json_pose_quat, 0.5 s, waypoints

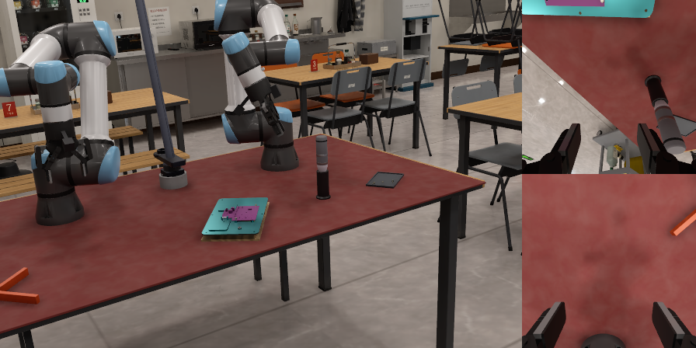R 378 -437 985, 0 0 -100, 0 -100 0, 81. L 478 167 1027, 29 29 -91, -81 58 -7, 56. Camera 1955 -728 1427, -83 47 -30, 50 86 -6
{"right": {"position": [0.378, -0.437, 0.985], "rotation": [0.002, 1.000, 0.001, -0.002], "gripper": 0.081}, "left": {"position": [0.478, 0.167, 1.027], "rotation": [0.199, -0.452, 0.867, 0.065], "gripper": 0.056}}

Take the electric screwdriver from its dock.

{"right": {"position": [0.378, -0.437, 0.986], "rotation": [0.004, 1.000, 0.001, -0.002]}, "left": {"position": [0.459, 0.332, 1.017], "rotation": [0.008, -0.500, 0.866, 0.003], "gripper": 0.064}}
